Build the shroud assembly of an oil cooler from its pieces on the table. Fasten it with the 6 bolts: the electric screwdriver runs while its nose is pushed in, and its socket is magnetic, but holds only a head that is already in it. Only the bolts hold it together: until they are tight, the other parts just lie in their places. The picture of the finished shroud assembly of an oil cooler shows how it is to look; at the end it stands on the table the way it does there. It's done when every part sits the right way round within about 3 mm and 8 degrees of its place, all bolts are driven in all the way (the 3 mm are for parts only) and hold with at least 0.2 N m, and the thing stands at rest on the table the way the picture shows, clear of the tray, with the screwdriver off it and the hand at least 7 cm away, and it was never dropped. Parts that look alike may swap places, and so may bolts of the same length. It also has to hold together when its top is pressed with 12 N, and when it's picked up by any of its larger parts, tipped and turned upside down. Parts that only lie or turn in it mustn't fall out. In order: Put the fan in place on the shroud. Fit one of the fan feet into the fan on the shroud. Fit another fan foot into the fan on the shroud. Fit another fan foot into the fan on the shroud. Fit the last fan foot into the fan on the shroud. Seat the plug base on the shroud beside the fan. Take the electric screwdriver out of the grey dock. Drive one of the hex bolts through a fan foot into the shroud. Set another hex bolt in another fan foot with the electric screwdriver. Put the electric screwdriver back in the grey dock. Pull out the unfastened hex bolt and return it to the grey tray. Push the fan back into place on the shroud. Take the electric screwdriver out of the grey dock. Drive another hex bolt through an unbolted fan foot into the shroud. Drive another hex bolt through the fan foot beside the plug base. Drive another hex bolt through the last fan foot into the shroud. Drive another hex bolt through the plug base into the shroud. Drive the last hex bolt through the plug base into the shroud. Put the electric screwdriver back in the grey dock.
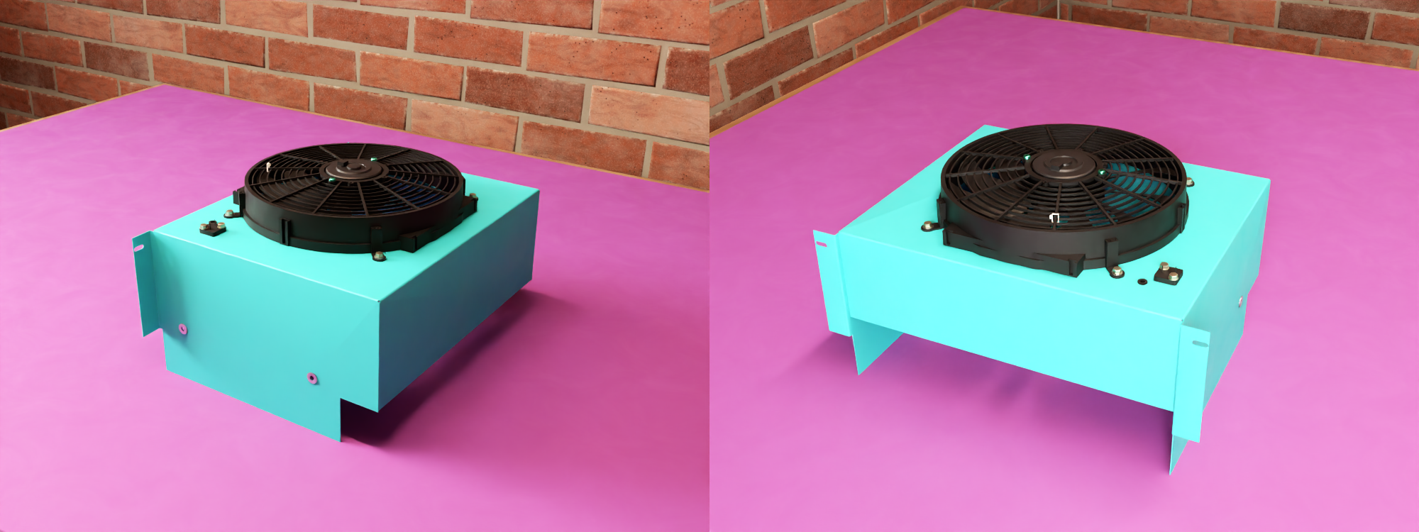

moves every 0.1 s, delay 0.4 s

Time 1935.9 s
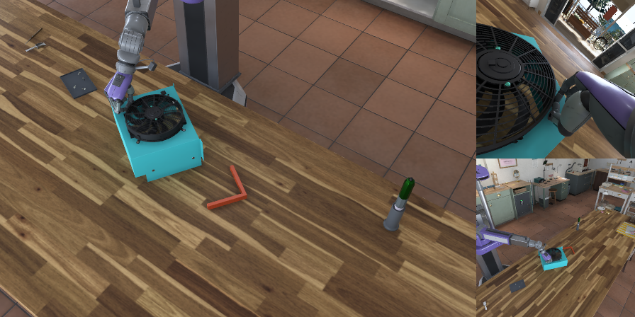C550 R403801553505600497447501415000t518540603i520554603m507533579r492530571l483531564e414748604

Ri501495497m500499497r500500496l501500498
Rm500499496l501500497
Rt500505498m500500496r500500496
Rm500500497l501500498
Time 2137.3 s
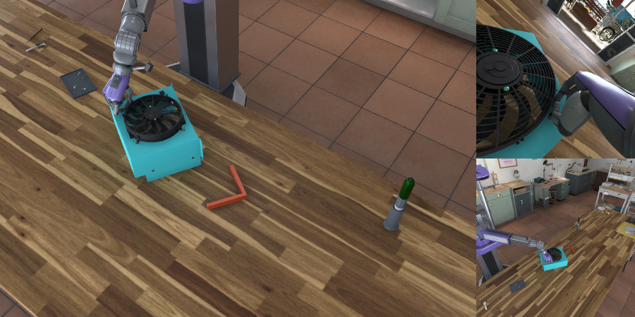C550 R402801552511599505445510417000t518541602i520556603m507533577r492530570l483531562e412746600

hold
hold
hold
hold
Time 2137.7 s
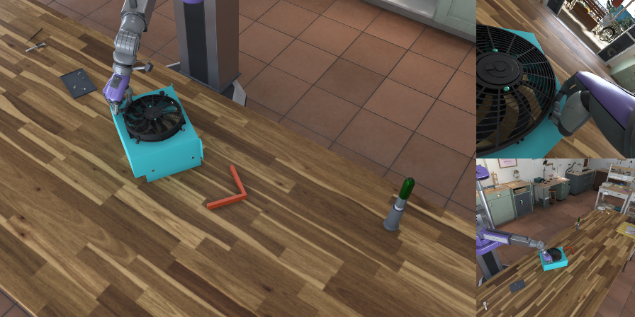C550 R402801552511599505445510417000t518541602i520556603m507533577r492530570l483531562e412746600

hold
hold
hold
hold
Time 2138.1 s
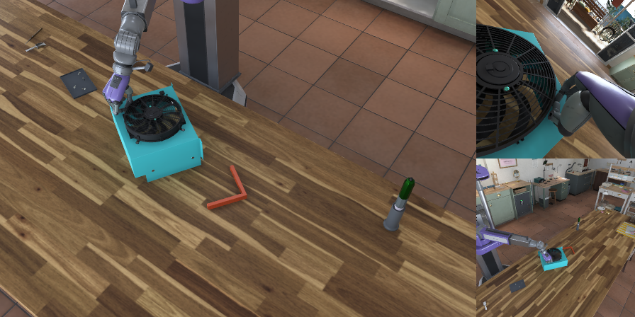C550 R402801553511599505445510417000t518541602i520556603m507533577r492530570l483531562e412746600

hold
hold
hold
R499500501
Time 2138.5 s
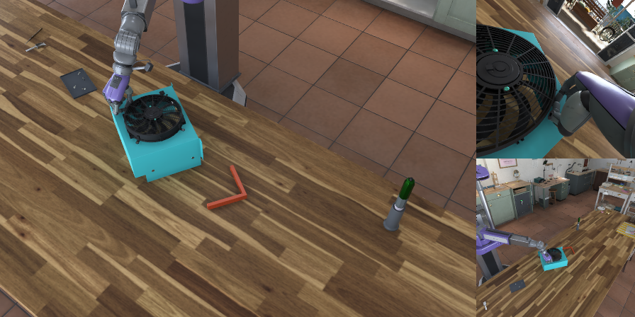C550 R402801553511599505445510417000t518541602i520556603m507533577r492530570l483531562e412746600

hold
hold
hold
hold
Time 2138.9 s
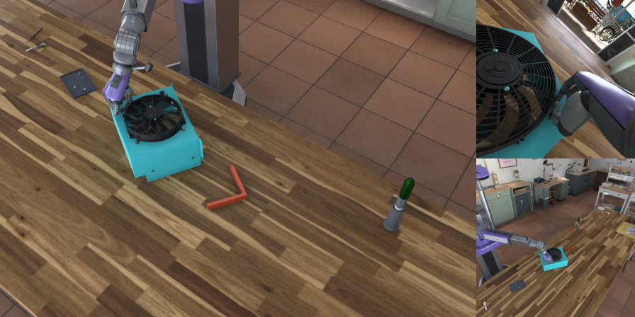C550 R402801553511599505445510417000t518541602i520556603m507533577r492530570l483531562e412746600

hold
hold
hold
hold
